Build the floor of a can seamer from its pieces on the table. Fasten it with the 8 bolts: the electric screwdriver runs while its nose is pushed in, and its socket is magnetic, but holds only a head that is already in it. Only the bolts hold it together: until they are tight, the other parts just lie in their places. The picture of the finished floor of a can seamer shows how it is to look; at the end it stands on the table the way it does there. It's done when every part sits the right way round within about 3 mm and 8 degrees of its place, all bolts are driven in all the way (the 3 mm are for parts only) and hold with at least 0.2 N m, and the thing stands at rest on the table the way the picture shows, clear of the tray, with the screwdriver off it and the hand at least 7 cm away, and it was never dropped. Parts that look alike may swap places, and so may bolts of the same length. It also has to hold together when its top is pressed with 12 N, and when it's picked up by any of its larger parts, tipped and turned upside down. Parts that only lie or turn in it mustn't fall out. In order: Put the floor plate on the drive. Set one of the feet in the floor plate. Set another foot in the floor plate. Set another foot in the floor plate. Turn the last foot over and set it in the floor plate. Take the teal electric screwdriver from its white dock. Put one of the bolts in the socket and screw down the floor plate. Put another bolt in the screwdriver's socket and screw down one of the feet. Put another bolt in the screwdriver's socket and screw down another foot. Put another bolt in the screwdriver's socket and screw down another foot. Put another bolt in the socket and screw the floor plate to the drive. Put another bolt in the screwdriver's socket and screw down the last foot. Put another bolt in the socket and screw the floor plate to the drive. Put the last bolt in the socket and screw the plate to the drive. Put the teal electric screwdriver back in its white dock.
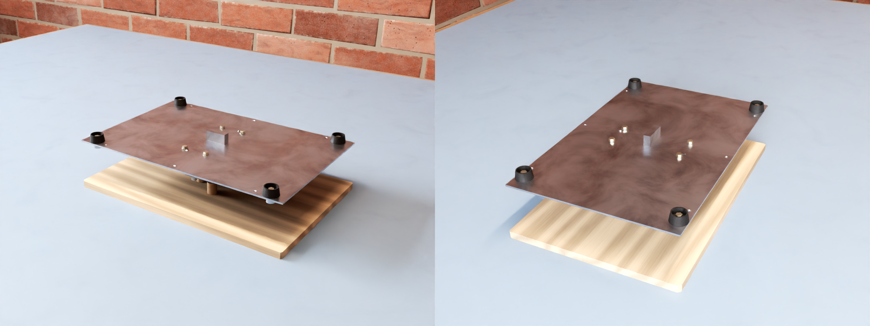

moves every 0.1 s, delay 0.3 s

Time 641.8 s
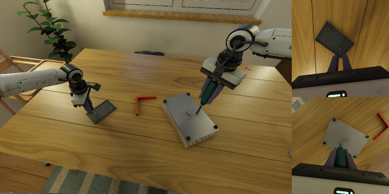C550 R563609333499600500438500578031e611529276 L419647342493600500507500400014e386553284

hold
hold
hold
hold
hold
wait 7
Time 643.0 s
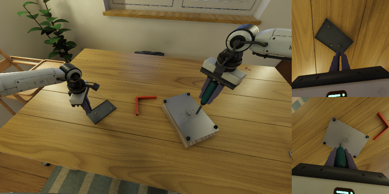C550 R563609333499600500438500578031e611529276 L418646342491600500507500400008e385552283

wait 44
R500500501 L501502500500495500500
R500501502 L502504499500489500500e504499503
R499501501 L504506499500485499500
R498501500 L504508499500483499500
R498501499 L504509499500481499500
R499501498 L505507499500481499500
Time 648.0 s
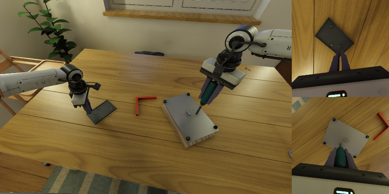C550 R563611334499600499438500578031e610530277 L419649342492600499521500402008e387553284

R501501498 L504507499500485500500
R502501499 L503507499500490500500
R502501500 L502508500500495500500
R501501501 L501508500501498500492
R500502502 L500506500
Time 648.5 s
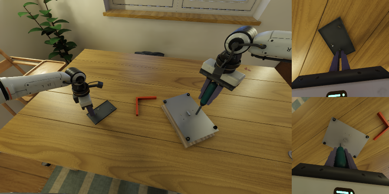C550 R563611333500600501438499578031e611529276 L421653341493600496547500412008e388556285

R499502501
R498502500
R498501499
R499502499
R500502499
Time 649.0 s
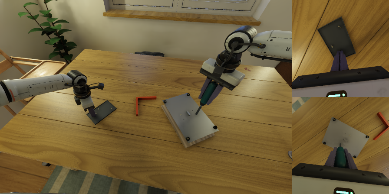C550 R563611334499600500438500578031e611530277 L421655341494600497550501413001e389557286

R501504499
R501505499
R500505499
R500506499
R500506499
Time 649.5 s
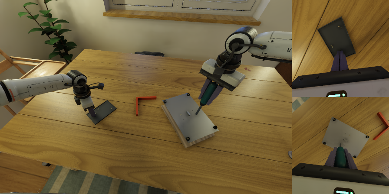C550 R563611334499600501438499578031e611530277 L421655341494600497550500413001e389557286

hold
hold
R500505499
hold
hold
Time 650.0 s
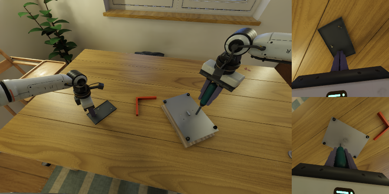C550 R563612334499600501438499578031e611530277 L421655341494600497550500413001e389557286

R501505499
hold
R500506499
hold
hold
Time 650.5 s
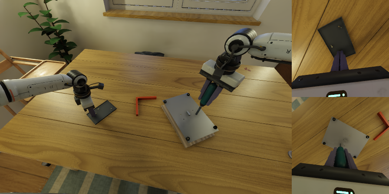C550 R563612334499600501438499578031e612530276 L421655341494600497550500413001e389557286

R501506499
hold
hold
hold
hold
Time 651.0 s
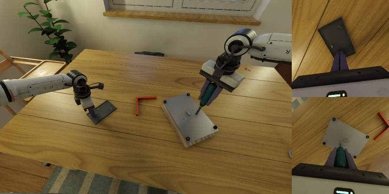C550 R563612334499600501438499578031e611530277 L421655341494600497550500413001e389557286

hold
R501506499
hold
hold
hold
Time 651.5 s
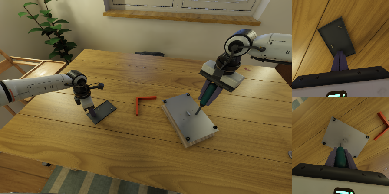C550 R563612334499600501438499578031e611530277 L421655341494600497550500413001e389557286

hold
R501506498
hold
hold
hold
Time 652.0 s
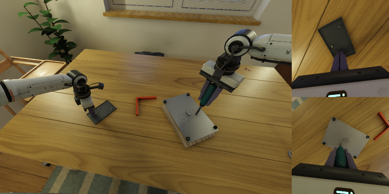C550 R563612334499600501438499578031e612531276 L421655341494600497550500413001e389557286

R501506498
hold
hold
hold
hold
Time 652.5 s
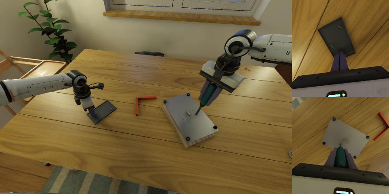C550 R563613333499600501437498578031e612531276 L421655341494600497550500413001e389557286

hold
hold
hold
hold
hold
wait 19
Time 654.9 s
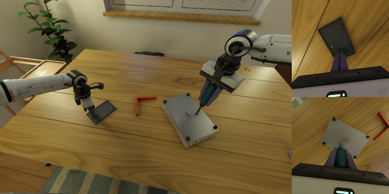C550 R563612333499600501438498578031e612531276 L421655341494600497550500413001e389557286

hold
R501503499 L499496501
R500497500 L499486501
R500490500 L503476500500501499500
R500484500 L508471498501502497500
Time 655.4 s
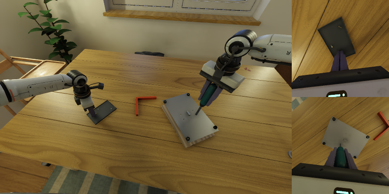C550 R563612333499600501438498578031e612531276 L421655341494600497550500413001e389557286

R497471499500499500500 L516473496503503493500
R493464498500497500500 L525480494505505489500
R484467496500492500500 L532488494506507487500
R472477494500486500500 L536495493507508485500
R465487491500482499500 L538498492507508484500
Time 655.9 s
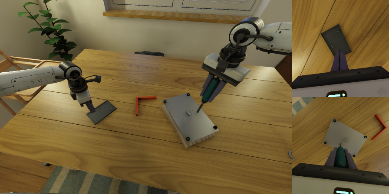C550 R562603333499600500437499578031e611528276 L426642340501600501547500412001e384552283

R462492490500481500500e483492512 L538499491506508484500
R462494490500481501500 L538499490506508484500e493505491
R463495490500482500500 L538499490505508484500
R463495490500482500500 L537498491505508484500
R464495491500481501500 L535498490504509483500
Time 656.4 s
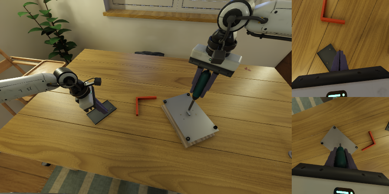C550 R546594329499600500417500556031e605522280 L446639336529595510533500406001e378554276

R464495491500481501500 L536496489504508483500
R463496490500481500500 L537495489504508483500
R463496490500481500500e473495511 L537496488503508483500
R463496490500481500500 L535496488502508483500
R466497490500482500500 L535496488502508483500
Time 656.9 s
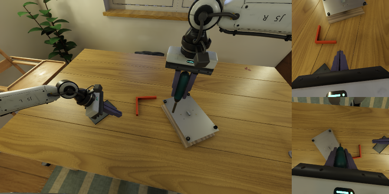C550 R524591323499600500402500520031e591520289 L468637329561579511516501401001e377560272

R468500491500484501500 L535496489502508483500
R476507494500488501500 L535496488501508483500
R487514496500493500500 L535496488500508483500
R495513498500497500500 L535496488500508483500
R498506499500499501500 L534495488500508484500e524525502
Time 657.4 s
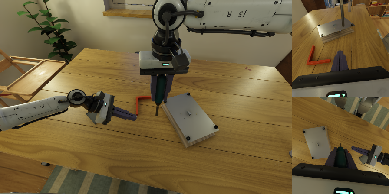C550 R506591318500600499401499489031e578519294 L488634323583555501501501400001e382573271

L528495490499507486500
L521497492499505490500
L512499495500503494500
hold
L501500499
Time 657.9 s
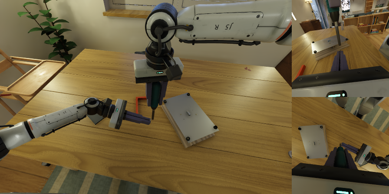C550 R505595317499600499401499486031e577522294 L504633317594531489488500401001e394587272

hold
hold
hold
hold
hold
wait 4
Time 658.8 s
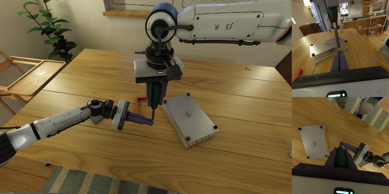C550 R505595317499600499401499486031e577522294 L505633317595529488487501401001e395588272

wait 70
R500502500
R501507500
R501509499
R501506500 L500499500
R500504500
R500503500
R500502500500509500500
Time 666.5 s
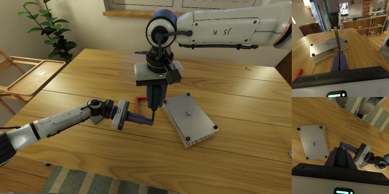C550 R505598317499600499401499486031e577523295 L505633317595529488487501401001e395588272

R500501500500523500500
R500501500500532499500
R500501500500534500500e497493499
R499501500501534500500
R499501500501534500500 L500498500
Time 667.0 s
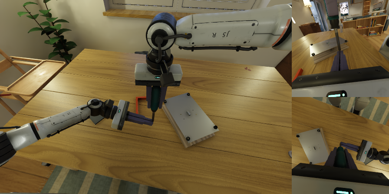C550 R505599317499600499400499509031e577523295 L505633317595529488487501401001e395587272

R500501500501534500500
R500501500501535500500
R500501500500535500500
R500501500500534500500
R500500500500534500500e499492498
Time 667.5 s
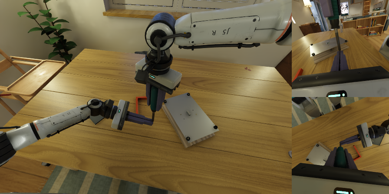C550 R505599317499600500426499567031e576520294 L505633317595529488487501401001e395587272

R501500500500535500500
R500500500501535500500
R500500500501534500500
R500500500500534500500
R500500501500534500500
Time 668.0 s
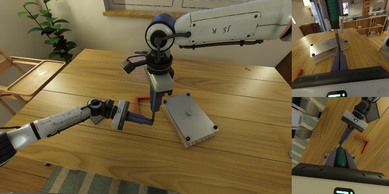C550 R505600317499600500489499599031e575517293 L505633317595529488487501401001e395588272

R500500501500526499500e495493498
hold
R500500500 L499499500500500499500
R500500500501500500500
hold
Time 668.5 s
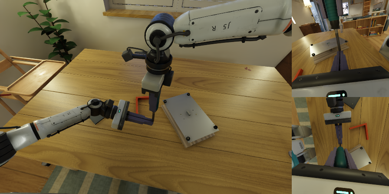C550 R505599318500600500537500593031e574514293 L505632317595529488487501401001e395587272

hold
hold
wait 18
R500500500500497499500
R500501500500493499500
R500501500500491500500
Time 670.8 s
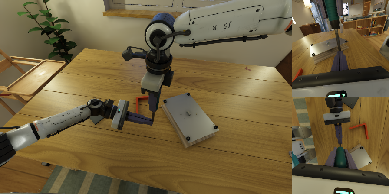C550 R505599317499600501537500593031e574514293 L505632317595529488487501401001e395588272

R501501499501491500500
R501501499501494500500
L500499499500500500514
L500499500500500500507
L500499500
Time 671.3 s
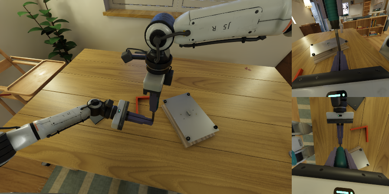C550 R505599317499600501526500597031e574514293 L505633317595529488487501401001e395588272

hold
hold
R499498500
R500495500
R500488500
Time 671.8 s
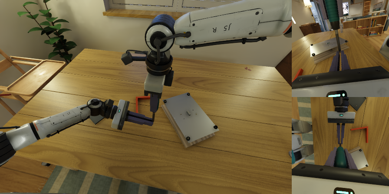C550 R506600317500600501524499597031e574515293 L505632317595529488487501401007e394587272

R500481500500499500500
R493477498500495500500
R483475496500490500500
R476475494500486500500
R471476492500483500500
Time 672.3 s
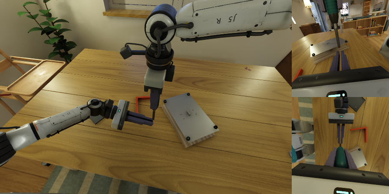C550 R505594317500600501523499597031e575513292 L505632317595529488487501401007e394587272

R470476492500482500500
R472477493500482500500
R477481494500485500500
R483486495500489500500
R490491498500493500500
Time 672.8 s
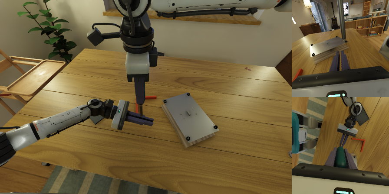C550 R490580313500600501490499599031e562508292 L505632317595529488487501401007e395587272

hold
hold
hold
hold
hold
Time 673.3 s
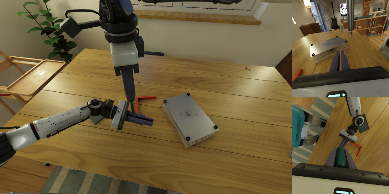C550 R485576312500600500479500598031e557507292 L505632317595529488487501401007e394587272

hold
hold
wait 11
R500499499
hold
hold
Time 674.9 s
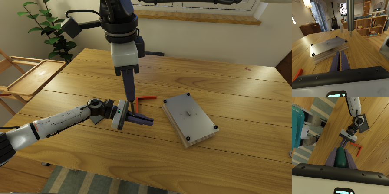C550 R485576312500600500479500598031e557507292 L505632317595529488487501401007e394587272

hold
hold
hold
hold
hold
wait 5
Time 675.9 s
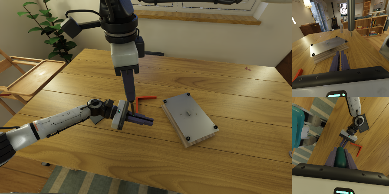C550 R485576312500600500479500598031e557507292 L505632317595529488487501401007e394587272

hold
hold
hold
hold
hold
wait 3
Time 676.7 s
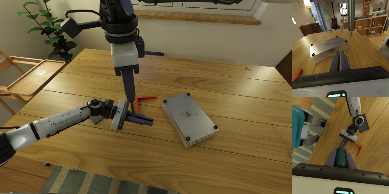C550 R485576312500600500479500598031e557507292 L505632317595529488487501401007e394587272

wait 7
R502499500 L499500500
R510501500500499500500e511497499 L496501502500497503500
R521503500500497500500 L492503505500494507500
R533506500500495500500 L488503507501491510500
R543508500500494500500 L484503509500489512500
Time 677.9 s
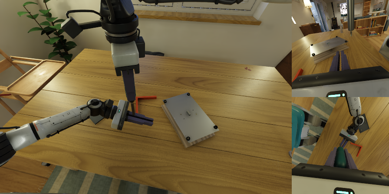C550 R487577312500600500478500598031e559507292 L504633317595530490489501401007e394587271

R548508501499494500500 L482502511500488514500
R549508502499494500500 L481502512499488514500
R548509502499493499500e542507487 L481502511498488514500
R547509501500493499500 L481503510498488514500
R546508501500494499500 L481503509497487514500
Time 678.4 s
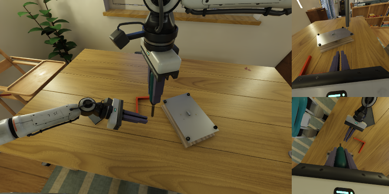C550 R506581313499600500469499595031e576510290 L497635322587549506507501400007e385578271

R546507501500494500500 L481503509496487514500
R546508500499493500500 L480503509495487514500
R547508500499493499500e533509478 L479503510495487513500e503483508
R547507501500494499500 L479503510495487513500
R547507502500494499500 L480502509494487513500
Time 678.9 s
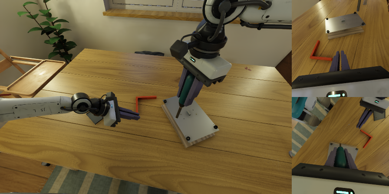C550 R532585313498600501457499590031e599515282 L486636327568570522530501404007e381559278

R549509501500493499500 L480502509493487513500
R548508501500493500500 L479502508492487513500
R547509501500494500500e523511473 L479501507492487512500
R545510502500495499500 L479501506492488511500
R539513502500495499500 L479501506491488511500
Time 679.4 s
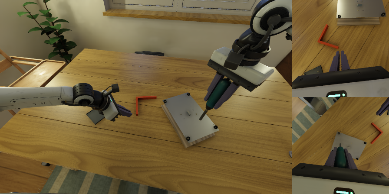C550 R561591314499600500445499583031e619524265 L474637332540588526554500416007e384552283

R532514502500496499500 L479502505490487511500
R524514503 L480501505491487510500
R516512503 L480500505491486509500
R508507502500500500500 L481500505491485507500
L482500505491485506500
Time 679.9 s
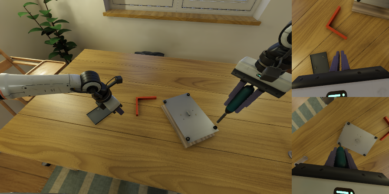C550 R579598315499600500438500579031e626529256 L464638335518597518571500429007e389549287

L483500505492484506500
L484500505493483505500
L484500504493483503500
L485499504494483502500
L486499504495482502500
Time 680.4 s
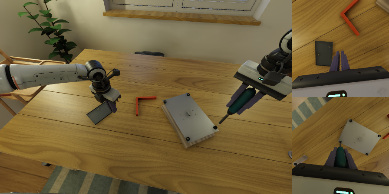C550 R582601316499600500438500579031e627531254 L453638339501600504590500456007e396548292

L487500504496482502500
L488500504497482501500
L489500505497482500500
L489500504498481500500
L490500504499481500500
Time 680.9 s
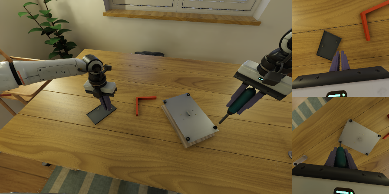C550 R582601316499600500438500579031e627531254 L446638341499600495599500485007e397549293

L490500504499481500500e497497499
Re500498499 L490500505500481500500
L490500505500482500500
L491501505500482500500
L491502505500481500500
